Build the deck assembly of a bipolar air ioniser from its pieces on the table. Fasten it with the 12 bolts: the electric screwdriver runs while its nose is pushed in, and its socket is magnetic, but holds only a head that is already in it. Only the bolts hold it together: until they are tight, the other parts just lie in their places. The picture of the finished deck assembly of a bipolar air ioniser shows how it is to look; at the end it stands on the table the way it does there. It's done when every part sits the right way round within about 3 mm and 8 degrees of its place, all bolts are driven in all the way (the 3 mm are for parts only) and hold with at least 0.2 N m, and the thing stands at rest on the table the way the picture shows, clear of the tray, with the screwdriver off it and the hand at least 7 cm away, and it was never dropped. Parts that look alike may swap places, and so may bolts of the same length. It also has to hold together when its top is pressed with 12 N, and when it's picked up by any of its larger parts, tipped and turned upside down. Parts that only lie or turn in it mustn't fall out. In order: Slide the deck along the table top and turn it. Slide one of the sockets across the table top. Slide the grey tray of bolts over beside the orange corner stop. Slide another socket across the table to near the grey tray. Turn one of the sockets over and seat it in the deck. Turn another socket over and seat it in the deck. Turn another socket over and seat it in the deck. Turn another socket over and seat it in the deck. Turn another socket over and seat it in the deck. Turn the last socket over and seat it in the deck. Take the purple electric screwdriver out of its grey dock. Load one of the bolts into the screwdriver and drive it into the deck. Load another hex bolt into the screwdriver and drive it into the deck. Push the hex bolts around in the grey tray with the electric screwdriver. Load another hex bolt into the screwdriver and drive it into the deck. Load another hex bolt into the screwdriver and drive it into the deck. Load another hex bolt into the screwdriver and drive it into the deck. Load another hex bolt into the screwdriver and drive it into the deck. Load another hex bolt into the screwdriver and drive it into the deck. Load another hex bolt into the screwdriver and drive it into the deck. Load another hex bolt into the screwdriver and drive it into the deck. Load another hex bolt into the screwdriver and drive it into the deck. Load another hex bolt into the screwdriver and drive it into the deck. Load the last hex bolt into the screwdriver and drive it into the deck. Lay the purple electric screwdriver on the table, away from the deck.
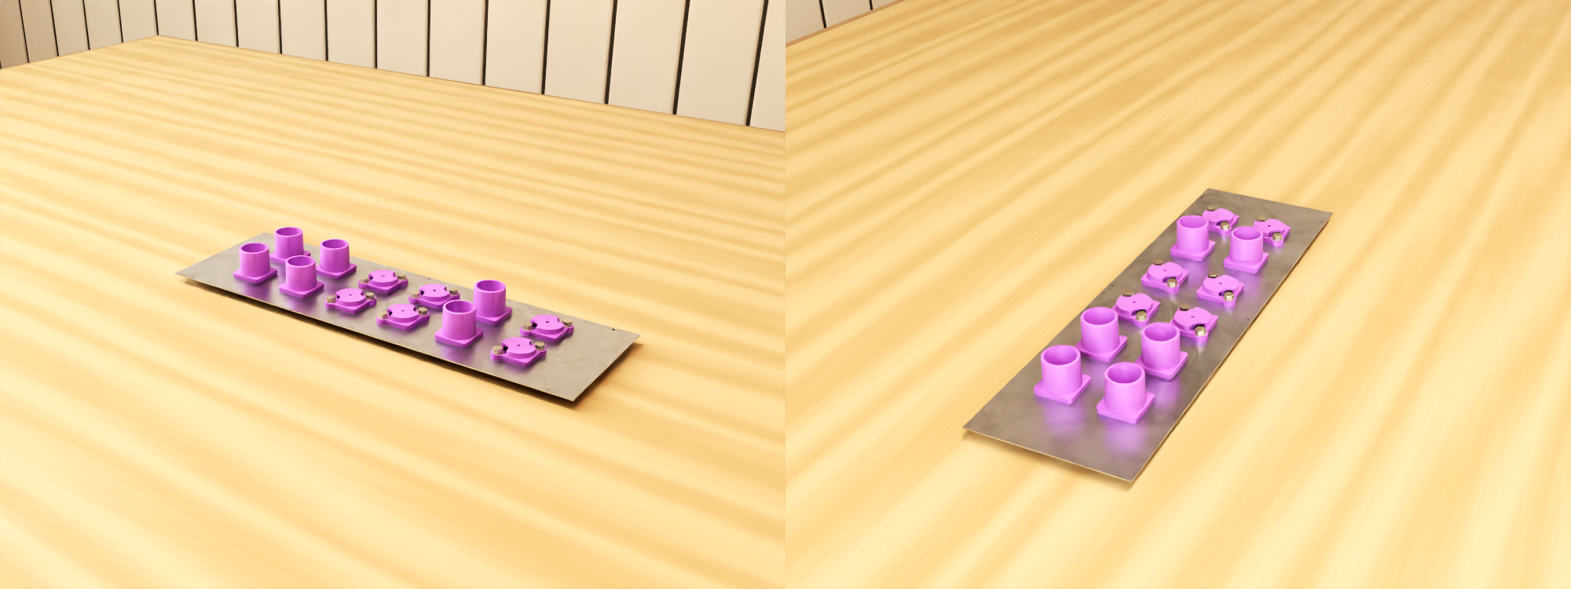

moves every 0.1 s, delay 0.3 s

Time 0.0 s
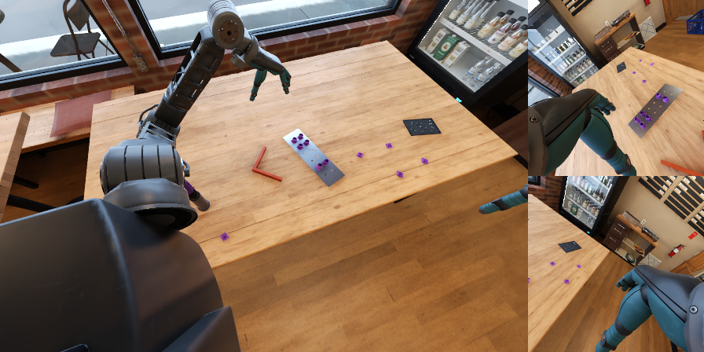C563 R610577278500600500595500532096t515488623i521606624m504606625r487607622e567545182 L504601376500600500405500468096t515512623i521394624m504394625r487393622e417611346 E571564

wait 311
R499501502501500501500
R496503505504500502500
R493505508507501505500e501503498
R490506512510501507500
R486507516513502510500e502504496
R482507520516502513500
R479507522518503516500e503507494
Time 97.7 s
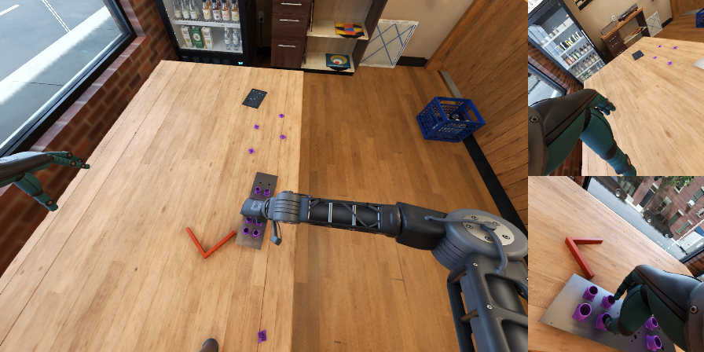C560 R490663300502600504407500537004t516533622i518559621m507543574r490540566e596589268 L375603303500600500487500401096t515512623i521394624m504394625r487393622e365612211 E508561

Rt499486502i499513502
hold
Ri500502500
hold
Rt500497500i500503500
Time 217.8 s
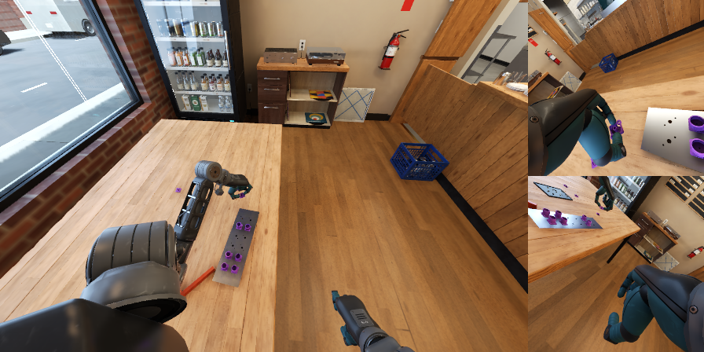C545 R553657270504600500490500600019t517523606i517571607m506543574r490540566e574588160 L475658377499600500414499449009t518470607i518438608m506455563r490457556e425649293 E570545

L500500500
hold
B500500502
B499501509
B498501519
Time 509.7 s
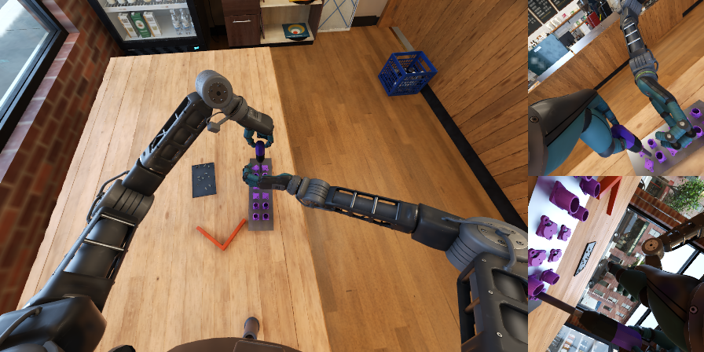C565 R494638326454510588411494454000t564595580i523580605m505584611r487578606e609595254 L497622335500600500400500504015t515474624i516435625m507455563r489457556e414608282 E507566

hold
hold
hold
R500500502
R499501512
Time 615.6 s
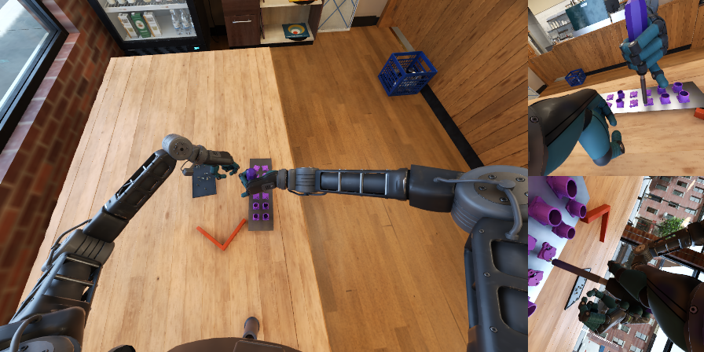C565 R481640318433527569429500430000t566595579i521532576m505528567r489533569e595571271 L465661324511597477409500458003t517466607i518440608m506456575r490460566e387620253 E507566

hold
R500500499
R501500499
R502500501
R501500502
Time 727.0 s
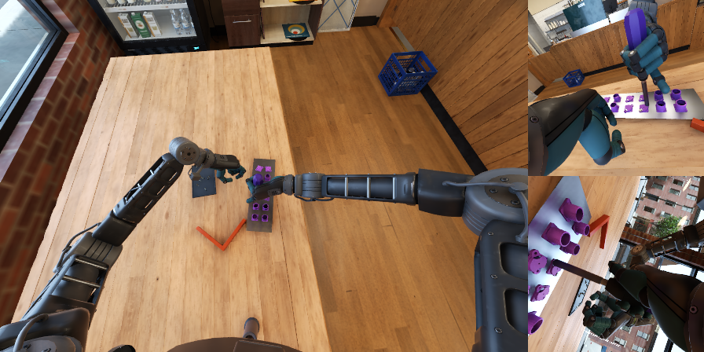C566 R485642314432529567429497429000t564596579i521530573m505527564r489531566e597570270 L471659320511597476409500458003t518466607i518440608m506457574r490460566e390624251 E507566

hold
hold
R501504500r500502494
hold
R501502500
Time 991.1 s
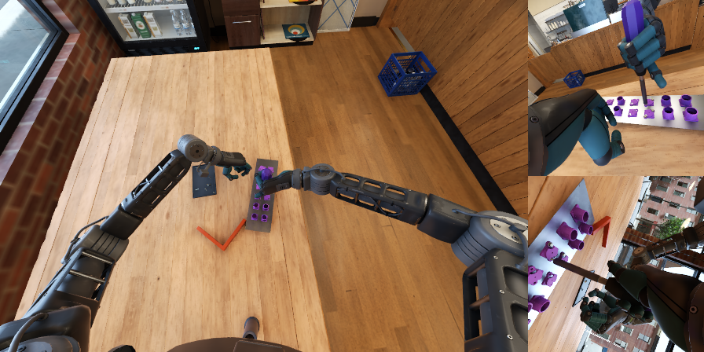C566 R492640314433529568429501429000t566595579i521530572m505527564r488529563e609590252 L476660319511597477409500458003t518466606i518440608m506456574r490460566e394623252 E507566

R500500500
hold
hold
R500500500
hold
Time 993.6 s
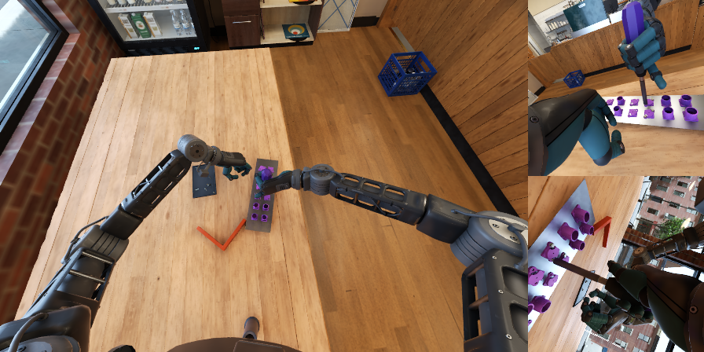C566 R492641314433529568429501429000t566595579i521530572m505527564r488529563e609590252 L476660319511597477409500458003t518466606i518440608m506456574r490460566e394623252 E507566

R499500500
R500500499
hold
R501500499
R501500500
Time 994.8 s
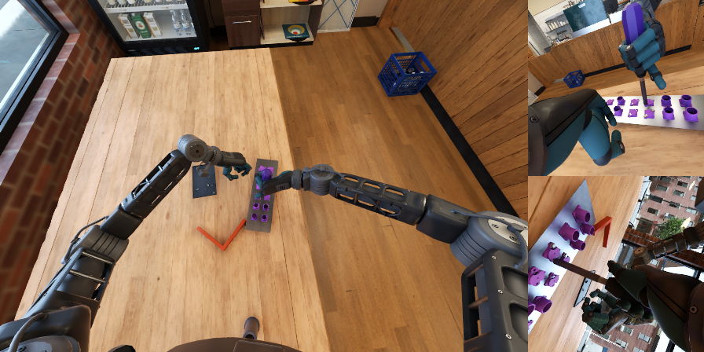C566 R494643320433530568429501429000t566595579i521530572m505527564r488529563e611592258 L478662325511597477409500458003t518466606i518440608m506456574r490460566e396624257 E507566

R500500500
R499499500
hold
R500499499
hold
R501499500
R502499501
R500499502
R498499502
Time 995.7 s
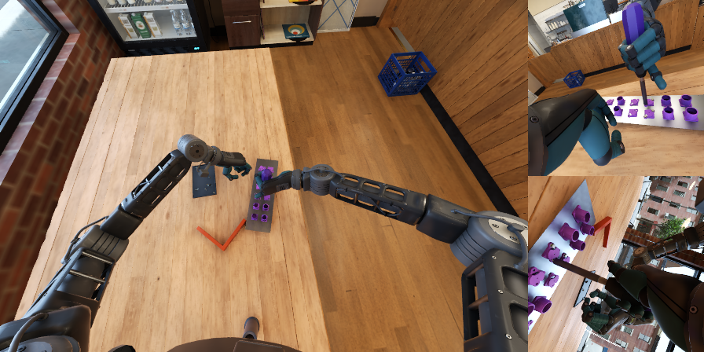C566 R492641314433529568429501429000t566595579i521530572m505527564r488529563e609590252 L476660319511597477409500458003t518466606i518440608m506456574r490460566e394623252 E507566

R498499501
R498500499
R499500498
R501500498
R502500500
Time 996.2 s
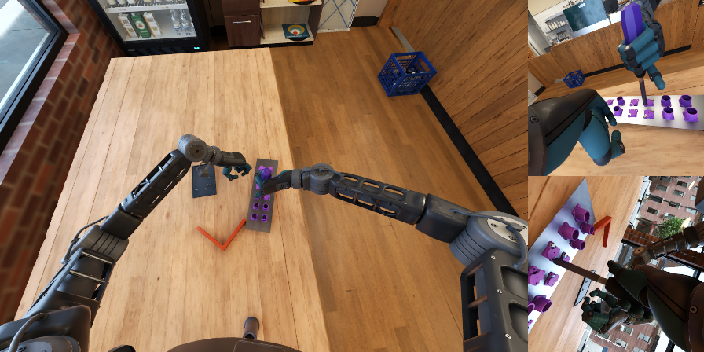C566 R492641314433530568429501430000t566595579i521530572m505527564r488529563e609590253 L476660319511597477409500458003t518466606i518440608m506456574r490460566e394622252 E507566

R501500501
hold
R499500500
hold
hold
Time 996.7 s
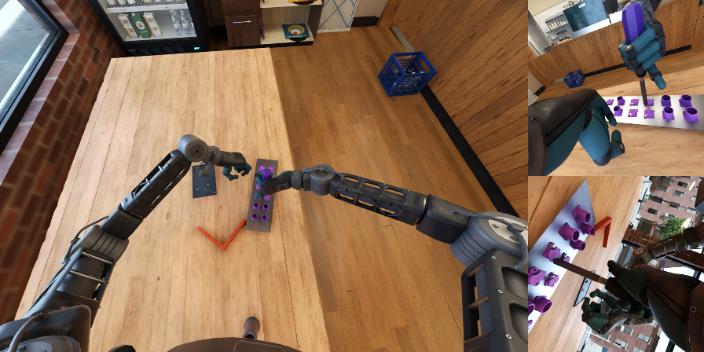C566 R492641314433529568429501430000t566595579i521530572m505527564r488529563e609590252 L476660319511597477409500458003t518466606i518440608m506456574r490460566e394623252 E507566

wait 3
R500500500
R500501500
R500503501
R500504501
R500505500
R500505500
R500505500
hold
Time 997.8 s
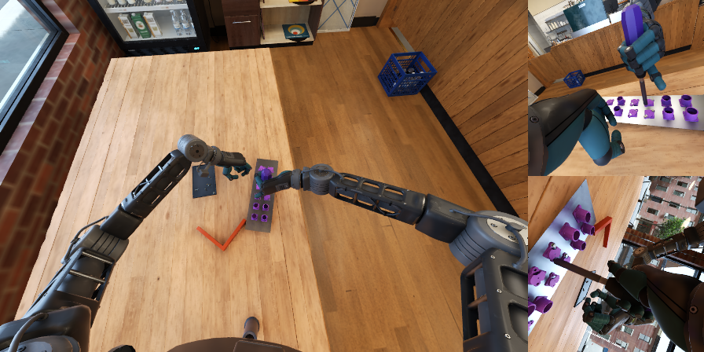C566 R494644320433530568429501429000t566595579i521530572m505527564r488529563e611592259 L478662325511597477409500458003t518466606i518440608m506456574r490460566e396624257 E507566

hold
hold
R501504500
hold
R500504500
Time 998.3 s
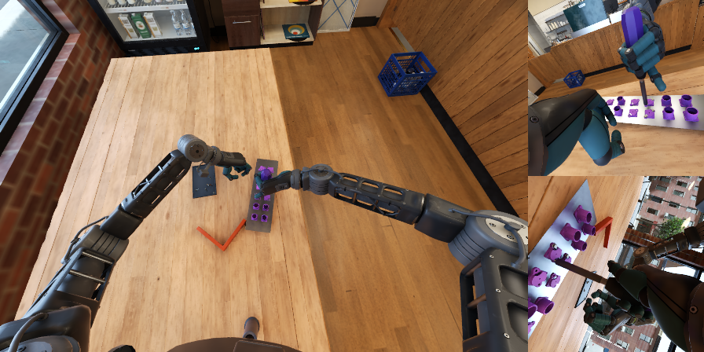C566 R494644320433531567429501429000t566595579i521530572m505527564r488529563e611592259 L478662325511597477409500458003t518466606i518440608m506456574r490460566e396625257 E507566

R500504500
hold
R501504500
hold
R500504500
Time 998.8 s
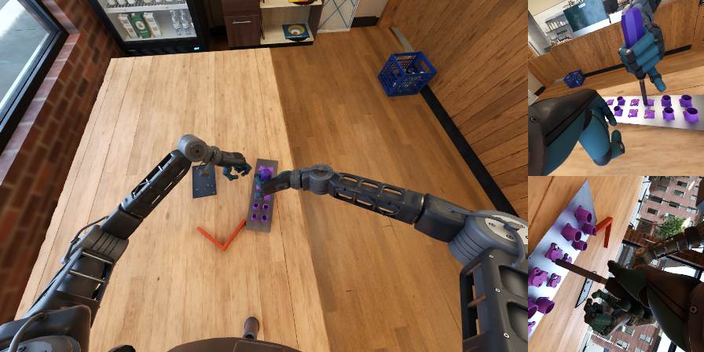C566 R494644320433531567429501429000t566595579i521530572m505527564r488529563e610592259 L478662325511597477409500458003t518466606i518440608m506456574r490460566e396625257 E507566

R500505500
hold
hold
hold
hold
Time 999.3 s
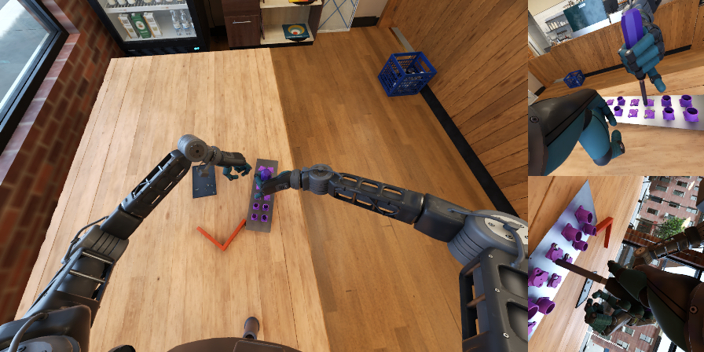C566 R494645320433531567429501429000t566595579i521530572m505527564r488529563e610592259 L478662325511597477409500458003t518466606i518440608m506456574r490460566e396624257 E507566

R500504500
hold
hold
R500504500
hold
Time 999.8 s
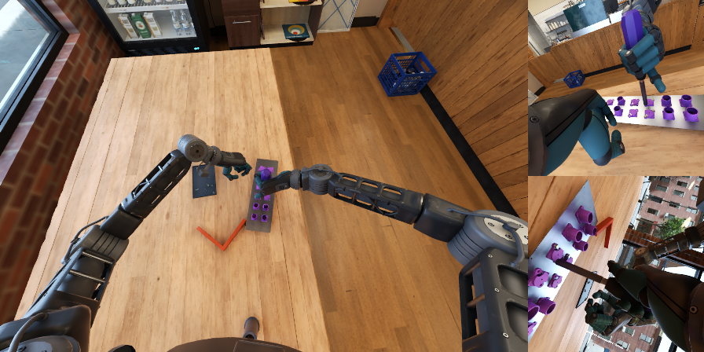C566 R494645320433531567429501429000t566595579i521530572m505527564r488529563e610592259 L478662325511597477409500458003t518466606i518440608m506456574r490460566e396625257 E507566

hold
R500505500
hold
hold
hold
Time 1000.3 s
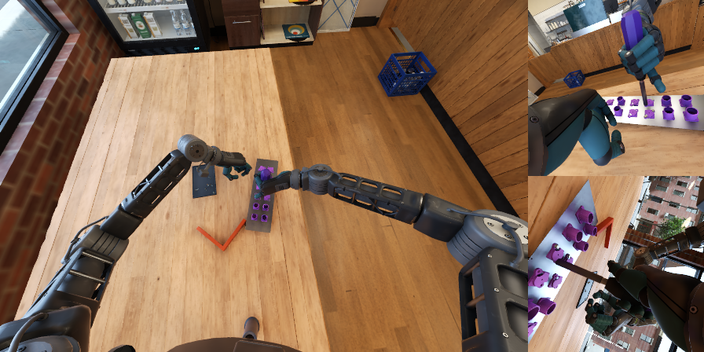C566 R494645320433531567429501429000t566595579i521530572m505527564r488529563e610592259 L478662325511597477409500458003t518466606i518440608m506456574r490460566e396625257 E507566

hold
hold
hold
hold
hold
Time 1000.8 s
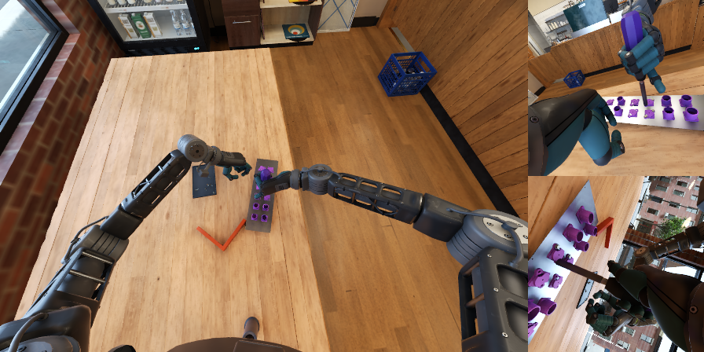C566 R494645320433531567429501429000t566595579i521530572m505527564r488529563e610592259 L478662325511597477409500458003t518466606i518440608m506456574r490460566e396625257 E507566

hold
hold
hold
R500502500
R501500500
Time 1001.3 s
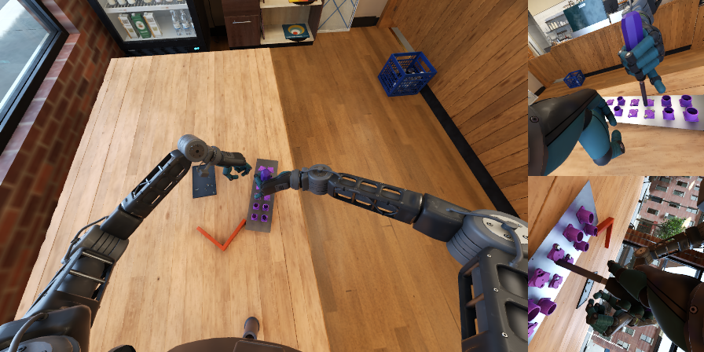C566 R494645320433531567430501429000t566595579i521530572m505527565r488530564e610592259 L478662325511597477409500458003t518466606i518440608m506456574r490460566e396624257 E507566

R501499500
R500499500
R500500500
hold
hold
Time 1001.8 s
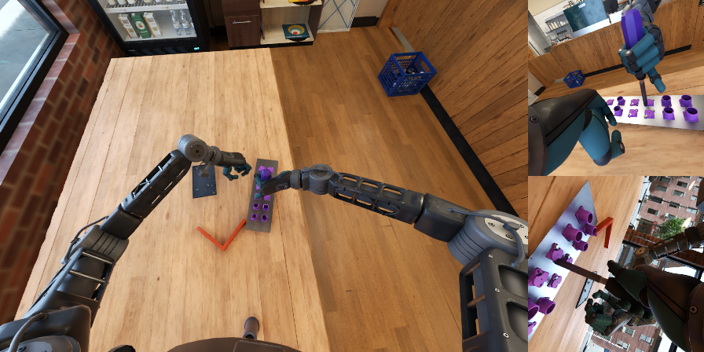C566 R494644320433531567429501429000t566595579i521530572m505527564r488529563e610592259 L478662325511597477409500458003t518466606i518440608m506456574r490460566e396625257 E507566

R500501500
hold
hold
hold
hold
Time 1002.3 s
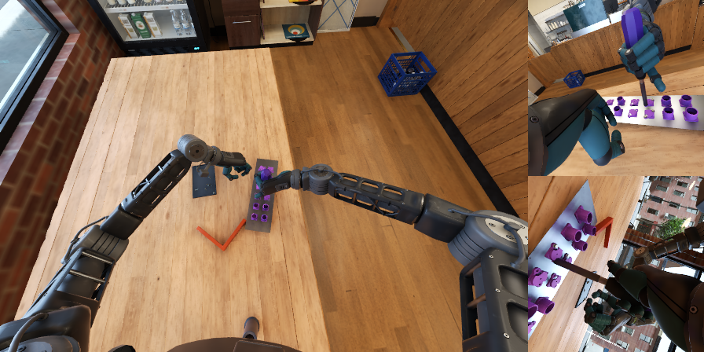C566 R494644320433530568429501429000t566595579i521530572m505527564r488530563e611592259 L478662325511597477409500458003t518466606i518440608m506456574r490460566e396624257 E507566

R500500500
hold
R500499499
R500498498501500501500
R499497494505500500500
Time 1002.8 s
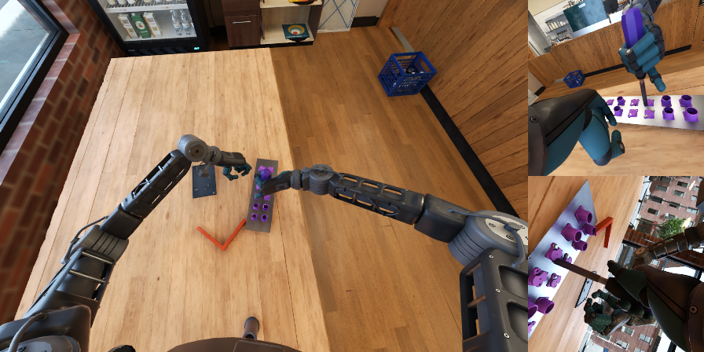C566 R494644320433530568429501429000t566595579i521530572m505527564r488529563e611592259 L478662325511597477409500458003t518466606i518440608m506456574r490460566e396624257 E507566

R499497489510500499500
R498497485513500499500
R498498483515500498500
R498498482516500498500
R498499483515500498500
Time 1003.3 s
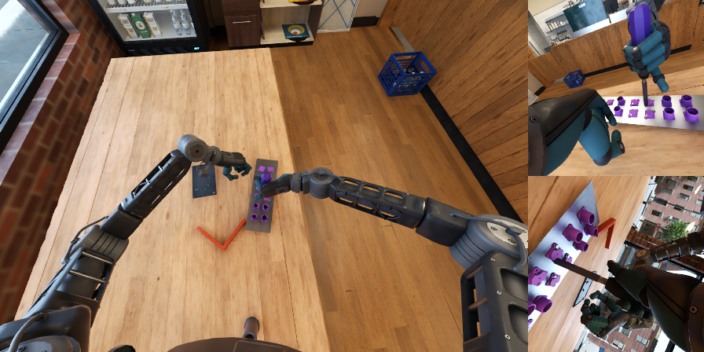C566 R492641311433523570429509430000t566595579i521530572m505527564r488529563e611593249 L476660319511597477409500458003t518466606i518440608m506456574r490460566e394623252 E507566

R498499487512500498500
R498498492508500499500
hold
hold
hold
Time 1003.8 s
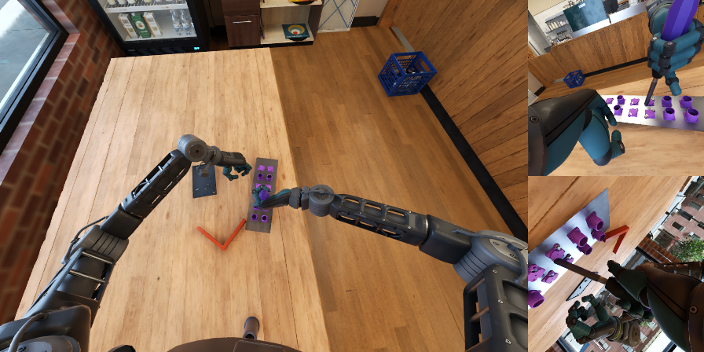C566 R491640303433507574430529435000t566595579i521530572m505527564r488529563e614598243 L476660319511597477409500458003t518466606i518440608m506456574r490460566e394623252 E507566

R500499500
hold
R500499500501500499500
hold
hold
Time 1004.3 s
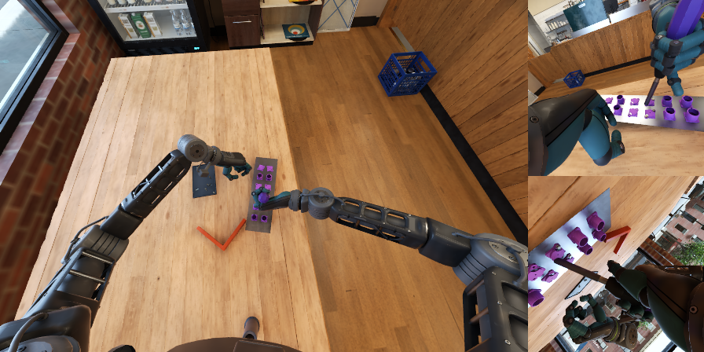C566 R491640302433506574430529435000t566595579i521530572m505527564r488529563e614598243 L476660319511597477409500458003t518466606i518440608m506456574r490460566e394623252 E507566

hold
hold
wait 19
R500499500 L498500500500502500500
R500496500 L489501499501510500500
R500490501498500500500 L481502497502519500500
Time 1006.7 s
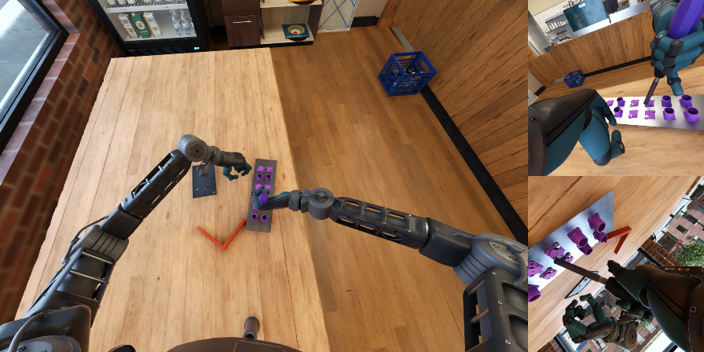C566 R491640302433505574430531435000t566595579i521530572m505527564r488529563e614598243 L476660319511597477409500458003t518466606i518440608m506456574r490460566e394623252 E507566

R499482502495500500500 L476501497503523499500
R500476504491500501500 L476501497503524499500
R502478509488500501500 L476502498503524499500
R503483514486500501500 L477504497503524499500
R502488518485500502500 L477505497503524499500
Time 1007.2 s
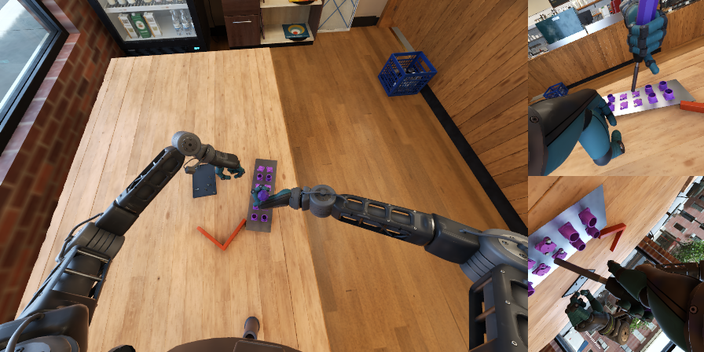C566 R490633303433509574430525433000t566595579i521530572m505527564r488529563e615592245 L466661318505598479401502490003t518466606i518440608m506456574r490460566e392620254 E507566

R502492520486500502500e492483514 L477505496503524500500
R502493519487500502500 L477505496503523500500
R503493517489500501500 L476506497503523500500
R502497509493500500500 L476508497503524499500
R501499503 L476509496502524499500
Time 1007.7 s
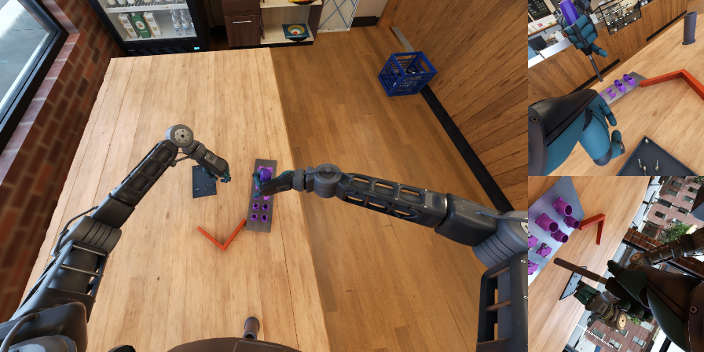C566 R492627312433525570429505430000t566595579i521530572m505527564r488529563e613582252 L453663316498599484406503534003t518466606i518440608m506456574r490460566e391616257 E507566

L476509495503524500500
L476509495503524500500
L477509496503522500500
L481508497502518500500e493490503
L489505498501511500500
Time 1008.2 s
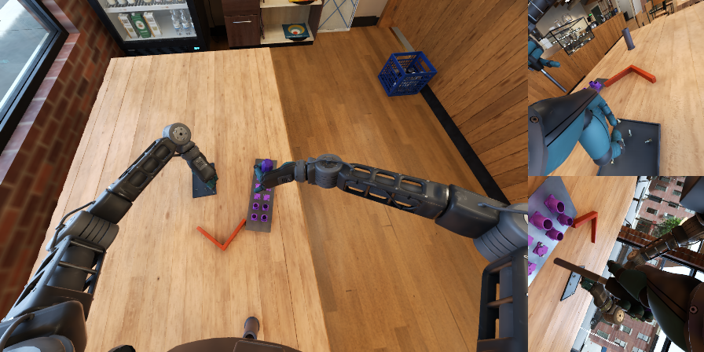C566 R492627314433529568429500429000t566595579i521530572m505527564r488529563e612580253 L440668314494599492430501572003t518466606i518440608m506456574r490460566e391613259 E507566

hold
hold
hold
hold
hold
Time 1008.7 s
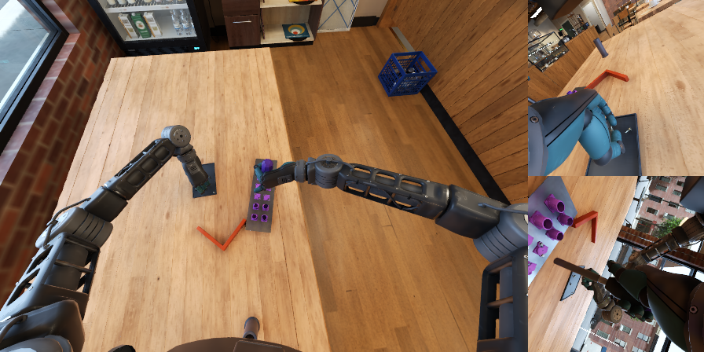C566 R492627314433529568429501430000t566595579i521530572m505527564r488529563e612580253 L435670313493600495444500583003t518466606i518440608m506456574r490460566e389611260 E507566

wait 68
L498501499
L497502498
L497503498500501500500
L497503498
L496502498500501500500
L496502499500501500500
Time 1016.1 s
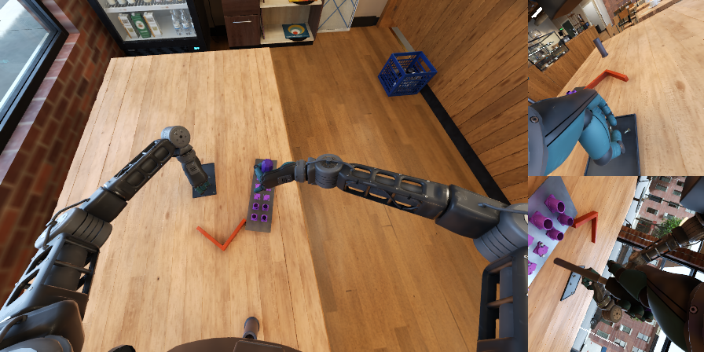C566 R492627314433529568429501430000t566595579i521530572m505527564r488529563e612580253 L434671312493600495444500583003t518466606i518440608m506456574r490460566e388611259 E507566

L496502499500501500500
L496503498500501500500
L497504498
L498505499500501500500
L499505500
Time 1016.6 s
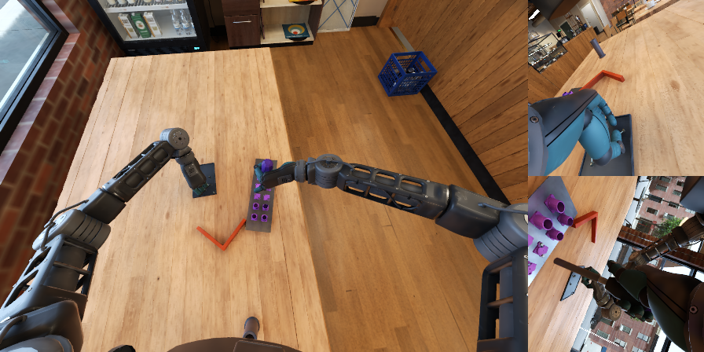C566 R492627314433529568429501430000t566595579i521530572m505527564r488529563e612580253 L432672311493600495446500584003t518466606i518440608m506456574r490460566e387611258 E507566

L500505500
hold
L500502500
L500502500
L500502500
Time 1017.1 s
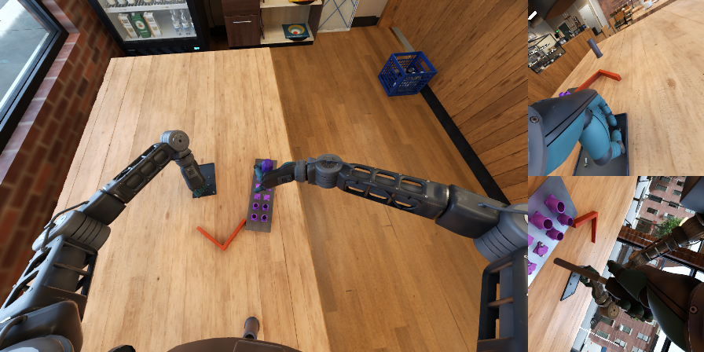C566 R492627314433529568429501430000t566595579i521530572m505527564r488529563e612580253 L431674311493600495447500585003t518466606i518440608m506456574r490460566e388611258 E507566

L500502500
L500500500
hold
hold
hold
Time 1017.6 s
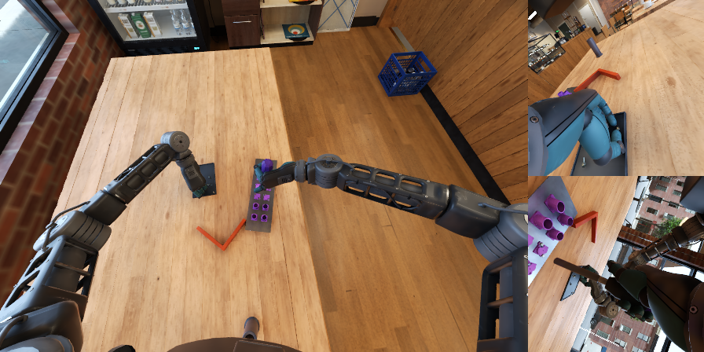C566 R492627314433529568429501430000t566595579i521530572m505527564r488529563e612580253 L431675311493600495447500585003t518466606i518440608m506456574r490460566e388612258 E507566

hold
hold
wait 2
L500501500
L500502500t500496500i501505500
hold
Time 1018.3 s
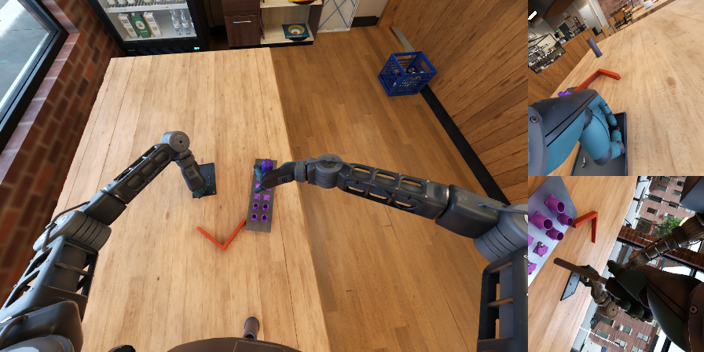C566 R492627314433529568429501430000t566595579i521530572m505527564r488529563e612580253 L431675311493600495447500585003t518466606i518440608m506456574r490460566e388612258 E507566

Lt500496500i501505500
Li500505500
hold
Lt500502500i500503500
Lt500500499i500502499
Lt501497498i501504498m500500497r500500497
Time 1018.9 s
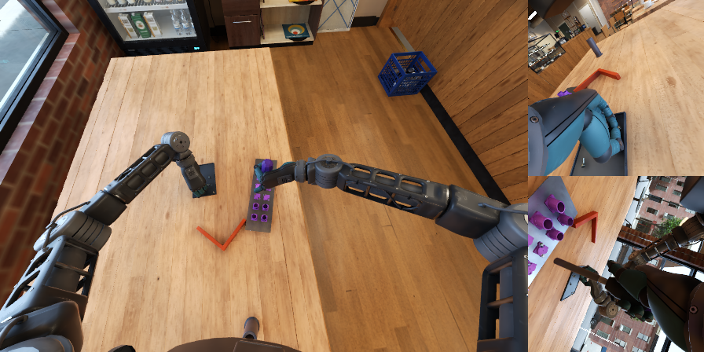C566 R492627314433529568429501430000t566595579i521530572m505527564r488529563e612580253 L431675311493600495447500585000t518462606i519448608m506456574r490460566e388612258 E507566

Lt501495498i501505498
Lm500500497r500500497
Lt500495498m500500497r500500497
Li501504497m500500497
Lm500500497r500500497
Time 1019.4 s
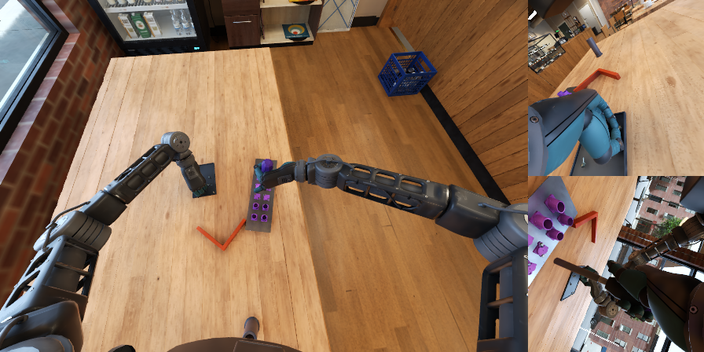C566 R492627314433529568429501430000t566595579i521530572m505527564r488529563e612580253 L431675311493600495447500585000t518462606i520449608m507456571r490460563e388612258 E507566

Lm500500497r500499497
Lm500500497
Lm500500497r500499497
Lm500500497
Lm500499498r500499498
